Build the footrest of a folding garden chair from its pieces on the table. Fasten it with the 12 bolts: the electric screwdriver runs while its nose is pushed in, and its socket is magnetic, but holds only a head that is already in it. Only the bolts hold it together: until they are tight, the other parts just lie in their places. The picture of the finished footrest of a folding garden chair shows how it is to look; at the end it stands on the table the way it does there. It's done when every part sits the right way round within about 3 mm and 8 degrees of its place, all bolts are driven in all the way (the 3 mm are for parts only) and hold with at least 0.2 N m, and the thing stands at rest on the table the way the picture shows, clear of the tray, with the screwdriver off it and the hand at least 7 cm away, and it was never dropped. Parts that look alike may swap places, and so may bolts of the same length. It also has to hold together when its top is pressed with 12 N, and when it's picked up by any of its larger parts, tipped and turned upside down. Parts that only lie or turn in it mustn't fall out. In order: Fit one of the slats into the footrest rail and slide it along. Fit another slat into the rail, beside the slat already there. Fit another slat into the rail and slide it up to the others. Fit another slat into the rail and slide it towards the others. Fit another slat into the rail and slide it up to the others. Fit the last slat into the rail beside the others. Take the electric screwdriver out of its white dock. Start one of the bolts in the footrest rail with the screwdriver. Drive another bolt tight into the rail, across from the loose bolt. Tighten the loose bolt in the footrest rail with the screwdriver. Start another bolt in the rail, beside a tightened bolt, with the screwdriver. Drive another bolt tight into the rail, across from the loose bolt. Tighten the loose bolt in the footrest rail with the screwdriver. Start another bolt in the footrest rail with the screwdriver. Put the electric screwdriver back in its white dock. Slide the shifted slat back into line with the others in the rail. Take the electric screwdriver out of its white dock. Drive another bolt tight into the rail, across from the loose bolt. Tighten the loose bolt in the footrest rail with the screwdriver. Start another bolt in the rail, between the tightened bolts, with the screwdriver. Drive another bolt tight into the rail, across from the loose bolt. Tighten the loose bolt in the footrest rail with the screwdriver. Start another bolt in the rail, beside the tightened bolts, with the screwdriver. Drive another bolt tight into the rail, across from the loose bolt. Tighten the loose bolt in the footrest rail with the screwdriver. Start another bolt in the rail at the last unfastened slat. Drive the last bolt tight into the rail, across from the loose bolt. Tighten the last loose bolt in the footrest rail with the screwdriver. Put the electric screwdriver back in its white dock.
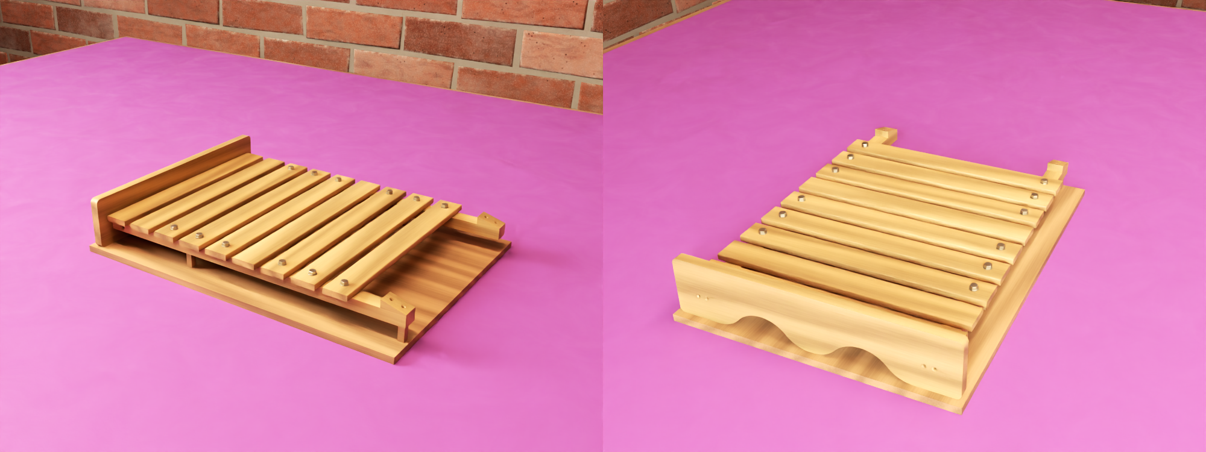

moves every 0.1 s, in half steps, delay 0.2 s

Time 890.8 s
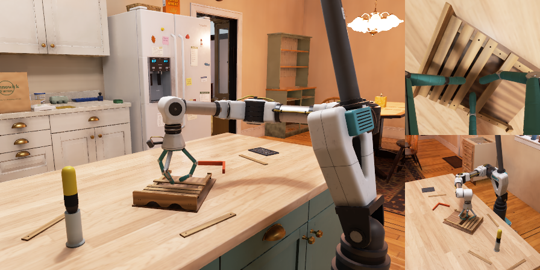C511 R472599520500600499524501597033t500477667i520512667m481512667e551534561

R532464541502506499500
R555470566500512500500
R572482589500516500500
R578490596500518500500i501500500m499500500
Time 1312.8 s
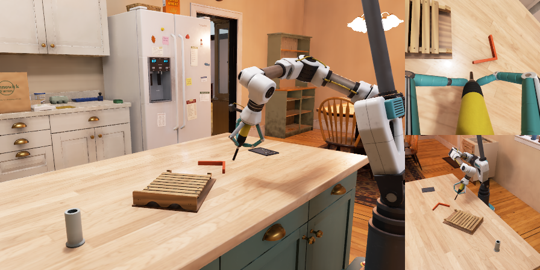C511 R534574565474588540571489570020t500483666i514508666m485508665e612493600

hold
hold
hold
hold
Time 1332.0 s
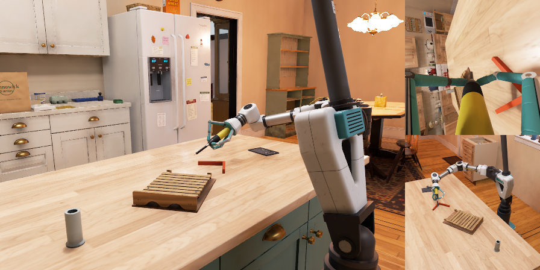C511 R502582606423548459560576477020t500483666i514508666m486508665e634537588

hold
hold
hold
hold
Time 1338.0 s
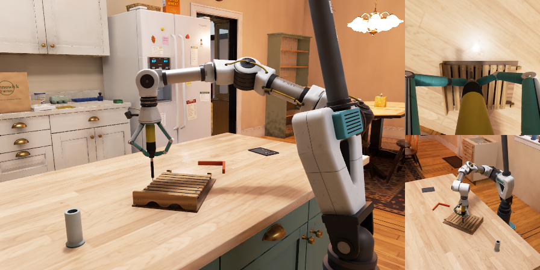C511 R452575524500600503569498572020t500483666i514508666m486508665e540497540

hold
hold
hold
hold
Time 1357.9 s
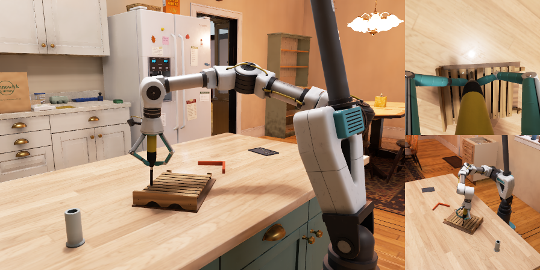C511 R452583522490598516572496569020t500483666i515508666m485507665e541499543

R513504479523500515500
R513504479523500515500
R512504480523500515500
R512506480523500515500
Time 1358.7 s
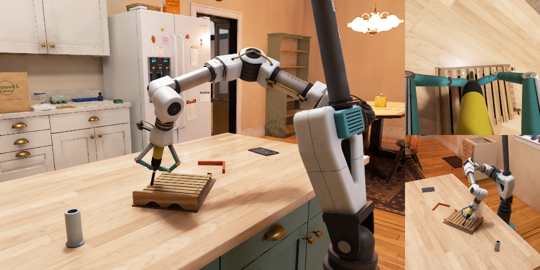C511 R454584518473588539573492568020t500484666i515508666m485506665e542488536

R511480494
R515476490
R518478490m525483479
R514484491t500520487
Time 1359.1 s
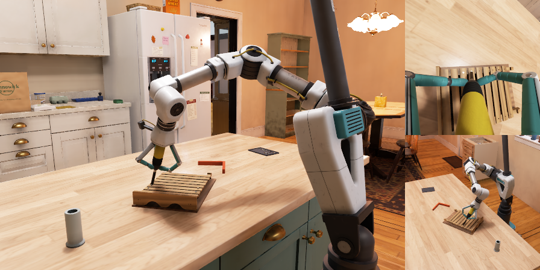C511 R456581517473588540573492568020t500483666i515508666m485506665e543486536

hold
hold
hold
Rm525484479
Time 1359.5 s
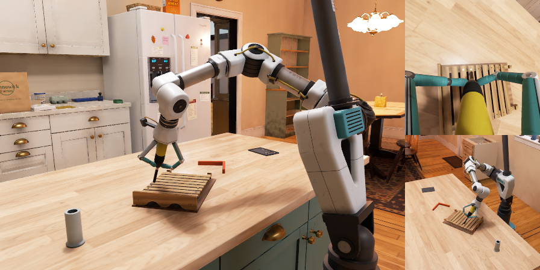C511 R457580516473588539573492568020t500483666i515508666m485507665e544485536

hold
hold
hold
hold
hold
hold
Ri477488483
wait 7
Rm525484480
hold
R509488498496502498500
R522472498489506496500
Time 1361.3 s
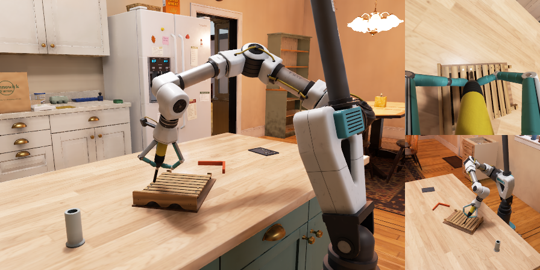C511 R457580516473588539573492568020t500483666i515508666m486507665e544485536

R544458497481512492500
R574452496471516487500m525485479e549484553
R600456493467520485500
R616464490466520484500
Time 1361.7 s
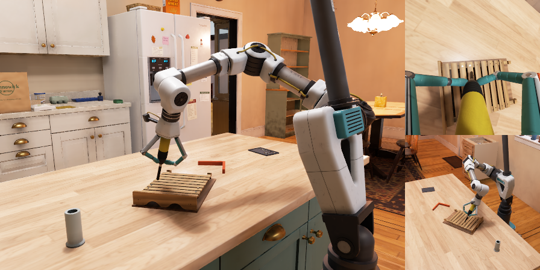C511 R464575516479592533577495564020t500483666i515508666m486507665e549483541

R619478487465522482500
R618494489465522480500
R600510490467522478500
R575522493472518482500
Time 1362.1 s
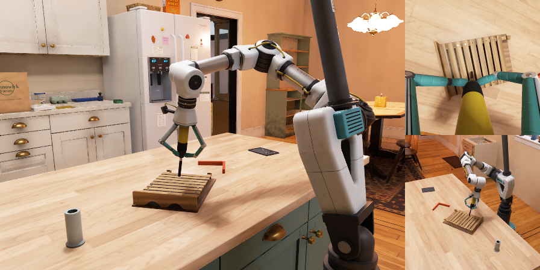C511 R484572513490598516584500555020t500484666i515508666m486507665e561482554

R547524495480514485500i476488482
R525516495
hold
hold
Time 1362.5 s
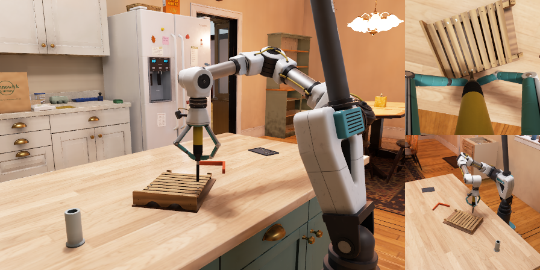C511 R495576512499600503588500547020t500484666i515508666m486507665e565487561

hold
hold
hold
hold
hold
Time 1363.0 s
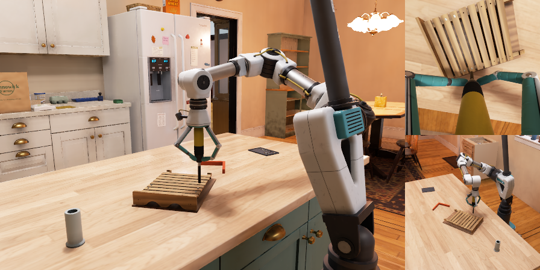C511 R495576512500600502588499547020t500484666i515508666m486507665e565487561

hold
Rt500519488
hold
Rm525485480
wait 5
Rm525486480
hold
R503498497503500503500
R505504496504500507500
R508506494507500512500i475488482
R508508494509500514500
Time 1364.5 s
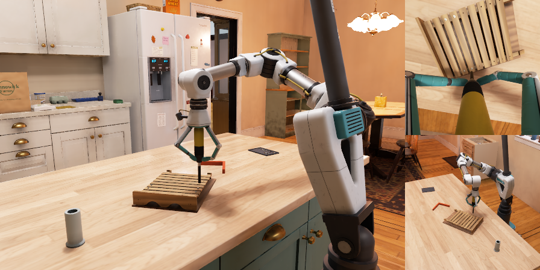C511 R495577512498600503588500547020t500483666i515508666m486507665e566487561

R509510492510500515500
R509510492510500515500
R511510494510500515500
R508508494507500512500
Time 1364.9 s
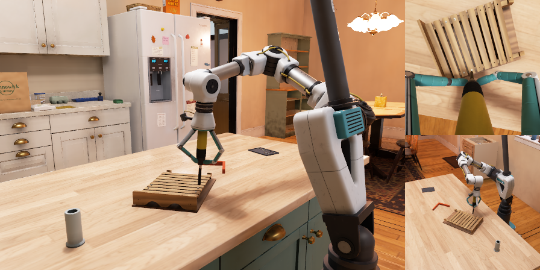C511 R496579511490599509588505547020t500483666i515508666m486507665e568484561

R506508495505500509500
R502506496
R500504497
R500500497
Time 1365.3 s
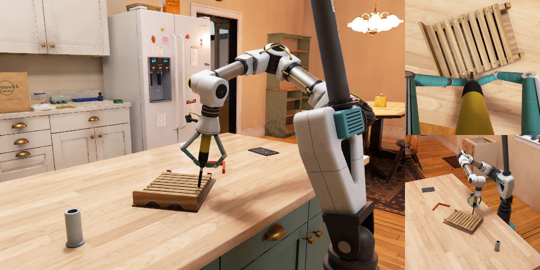C511 R497581511484598512588508547020t500484666i515508666m486507665e569483561

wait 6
R500498497
R499498498
R497498500
R497498500
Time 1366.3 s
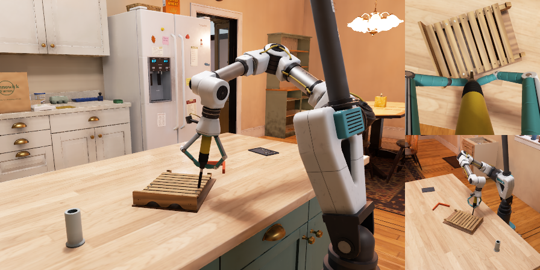C511 R497582511484598512588509547020t500484666i515508666m486507665e569483561

R497498500
R497500500
R493498501498500494500
R490496503493500488500
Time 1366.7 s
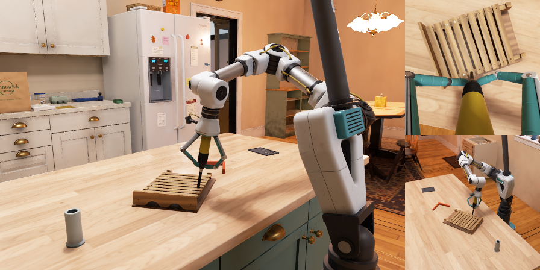C511 R496582512484598512588509547020t500483666i515508666m486507665e569483561

R487496506489500483500
R488496507489500480500i475488481m526487479
R487496506490500482500
R488496505492500484500
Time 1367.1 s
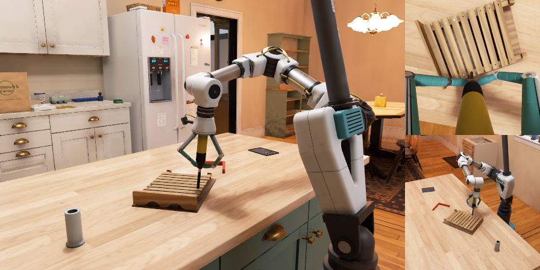C511 R495582513492599507588504547020t500483666i515508666m486507665e567487562

R493498504493500488500
hold
hold
hold
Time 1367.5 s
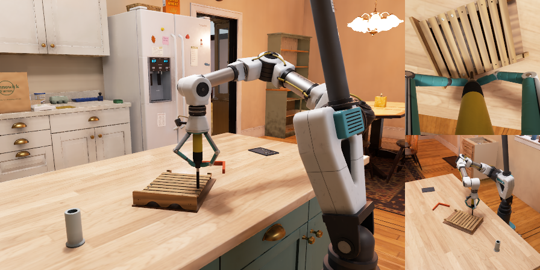C511 R494582513500600502588499547020t500483666i515508666m486507665e564491563

Rm526487480
hold
hold
Re489566527
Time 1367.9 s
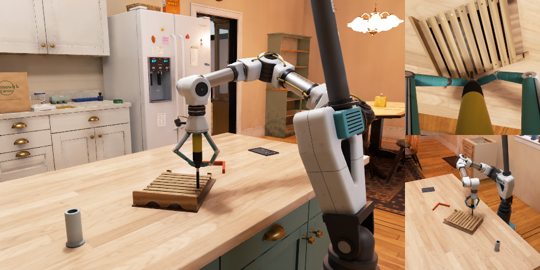C511 R494582513500600502588499547020t500483666i515508666m486507665e564491563

hold
R500502500
R500502497
R502504496
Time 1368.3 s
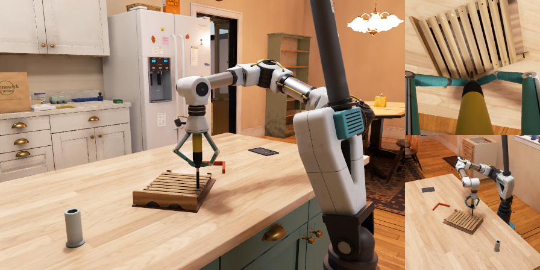C511 R494582513500600501588500547020t500484666i515508665m486507665e563499566

R500504497502502499500
hold
hold
R500504497i474489481
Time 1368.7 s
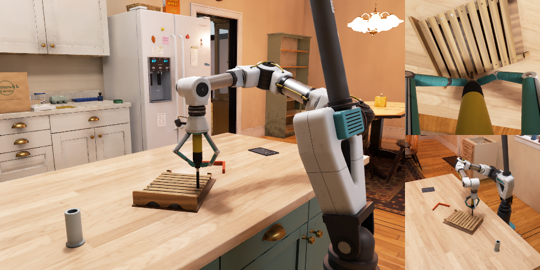C511 R494582513500600502589499546020t500484666i515508665m486507665e563499566

hold
hold
R500504497502502499500
hold
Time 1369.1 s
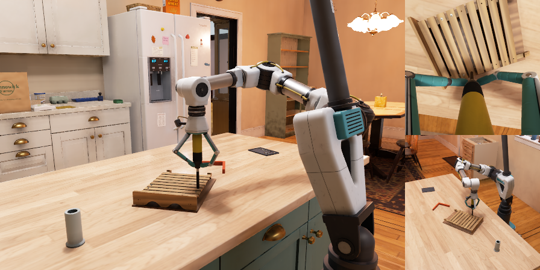C511 R494582513500600502589499546020t500484666i515508665m486507665e563499566

hold
R502504499
R502504499500502500500
hold
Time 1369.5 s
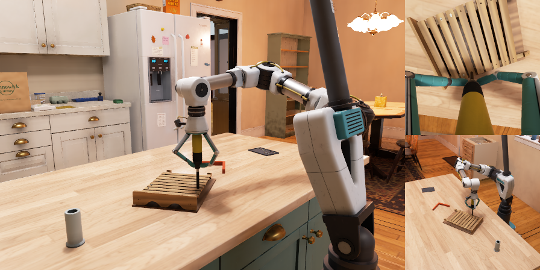C511 R494582513500600502589499545020t500484666i515508665m486507665e562499566

hold
hold
R500504497
hold
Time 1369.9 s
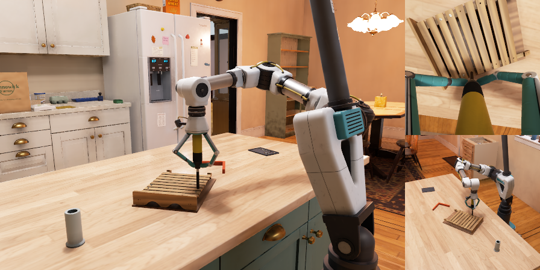C511 R494583513500600501590499545020t500484666i515508665m486507665e563499566

R500506497502502499500
hold
R502504499
hold
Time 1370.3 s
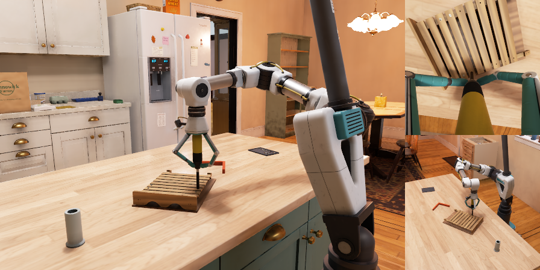C511 R494583513500600502590499544020t500484666i515508665m486507665e562499566

R502504499
R502504499500502500500
hold
hold
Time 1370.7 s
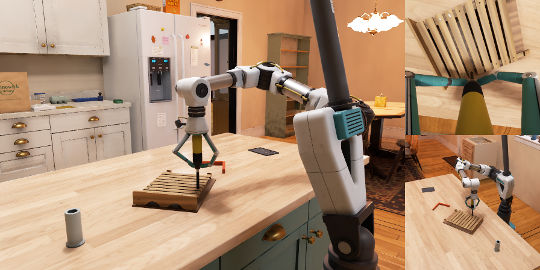C511 R494583513500600502590499544020t500484666i515508665m486507665e563499566

R500506497
R500506497502502499500
R500504497
Rt500518489
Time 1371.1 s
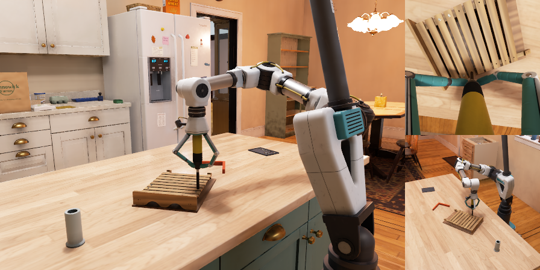C511 R494583513500600501590500543020t500484666i516507665m487508665e563500566

R499496498500500500500i471492481m523483480
hold
R500498497
Ri472491481
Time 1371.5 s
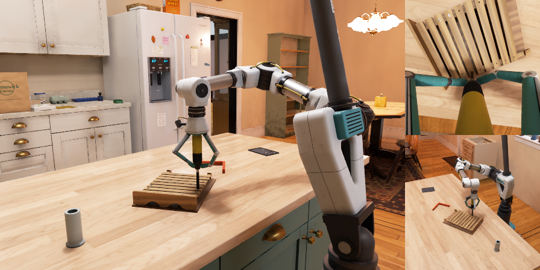C511 R494583513500600501590500543020t500484666i516506666m487509665e563500566

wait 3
R500500497i472492481m524484480
R500498497
hold
hold
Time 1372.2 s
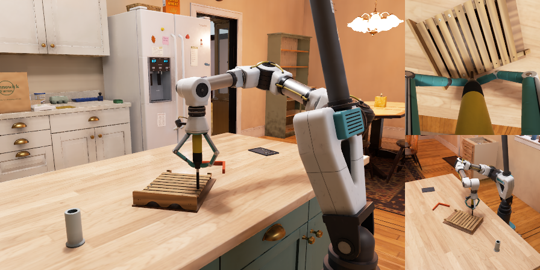C511 R494583513500600501590500543020t500484666i516507666m487509665e563499566

hold
Rm523484480
Ri471492481
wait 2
R500498497
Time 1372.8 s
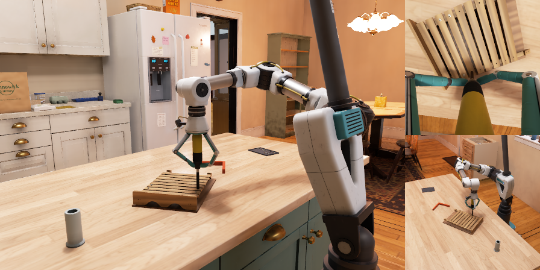C511 R494582513500600501590500543020t500484666i516507666m487508665e563499566

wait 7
Rm523484480
hold
hold
hold
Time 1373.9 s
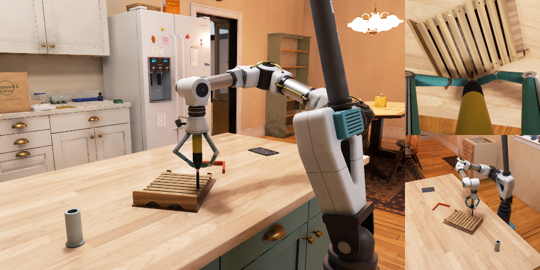C511 R494582513500600501590500543020t500484666i516507666m487508665e563499566

Ri471492481
hold
R500500497
R500502497i471492480
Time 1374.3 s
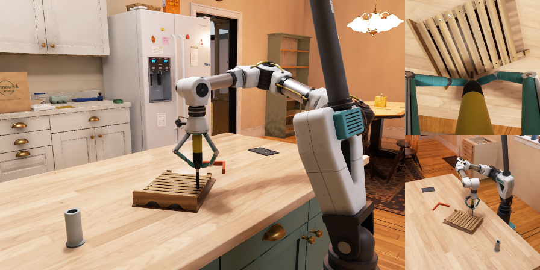C511 R494582513500600501590500543020t500484666i515508666m486508665e563499566

R500504497
R500504497500502500500
R500504497
R500504497
R500504497
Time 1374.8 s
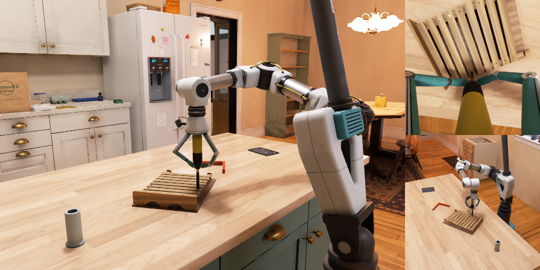C511 R493583513500600501590500543020t500484666i515508666m486508665e563499566

hold
R500504497499502498500
hold
R500506497m523483480
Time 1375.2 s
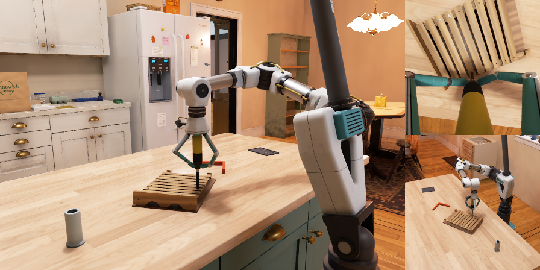C511 R494583513500600501591500542020t500484666i515509666m487509665e563499566

R500496497500500500500
hold
Ri473489480
R500500497
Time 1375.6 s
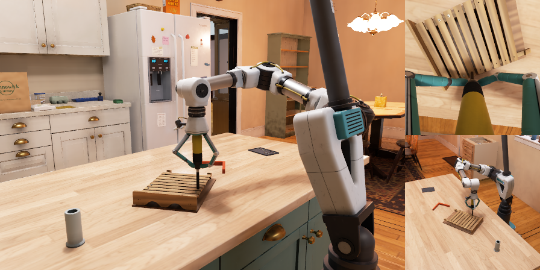C511 R494583513500600501591500542020t500484666i514510666m486508665e563500566

Rm523485480
hold
Ri473488480
R500498497
hold
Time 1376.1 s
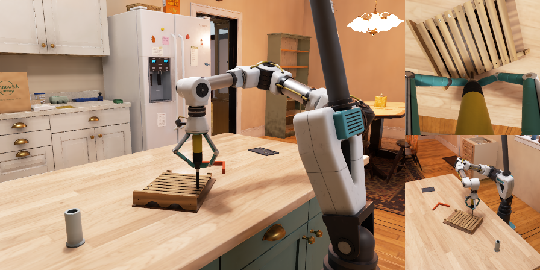C511 R494583513500600501591500542020t500484666i514510666m486508665e563499566

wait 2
Rm523485481
hold
Rm523486481
Ri473487480
hold
R499498498499500498500
R497498503492500494500
R492500509484500490500
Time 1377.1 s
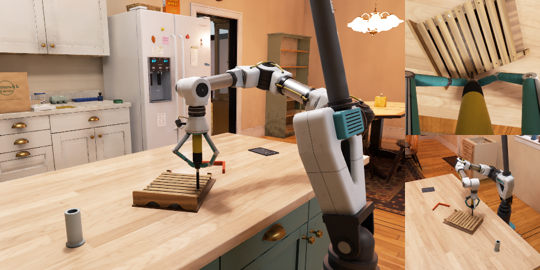C511 R494582513500600501591500542020t500484666i514510666m486508665e563499566

R489500512479500487500t500519488i473487479
R489500515477500485500
R489502515479500484500
R489502515480500485500m523486481
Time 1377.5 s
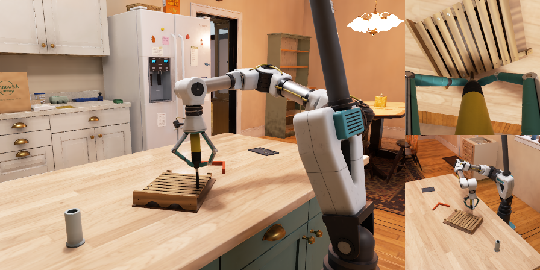C511 R493582514506600493590498543020t500484666i514510666m486508665e562504568

R490504513479500487500i474486480
R490504513477500485500
R490504513477500485500
R489506515479500484500i474486479
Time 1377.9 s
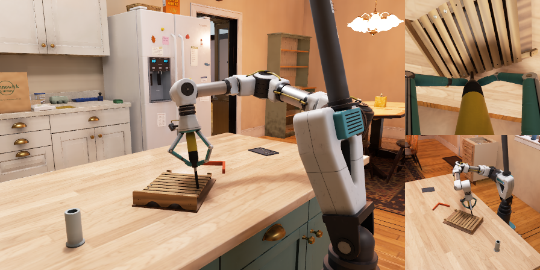C511 R491583516514597480590496543020t500484666i514510666m486508665e561511569

R490506513479500484500
R492506512481500487500
R494500508488500492500
R497494503
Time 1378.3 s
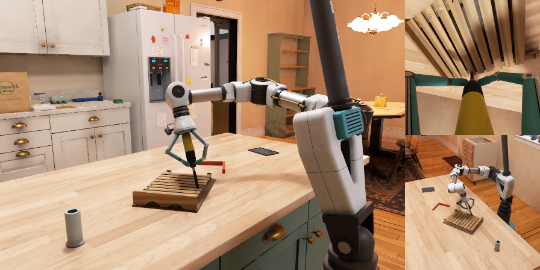C511 R490583518523592468590493544020t500483666i514509666m486508665e558517568

R502486499
R505480496
R509476495
R511476494i474485479
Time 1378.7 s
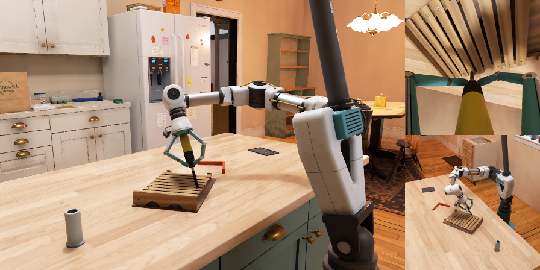C511 R490583519526590464589492544020t500483666i514510666m486508665e557518568

hold
hold
hold
hold
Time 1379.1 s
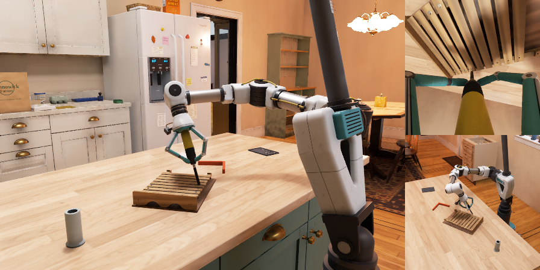C511 R491580518525590464589492544020t500483666i514509666m486508665e558517569

Rm524487481
hold
hold
R500496497i474485479
hold
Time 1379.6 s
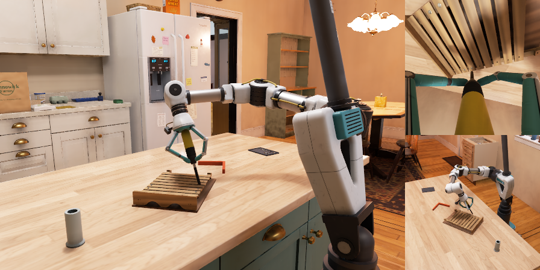C511 R491580518526590464589492544020t500483666i515509666m487508665e558517569

hold
hold
hold
hold
Ri475484479
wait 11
Rm523486481
hold
hold
hold
hold
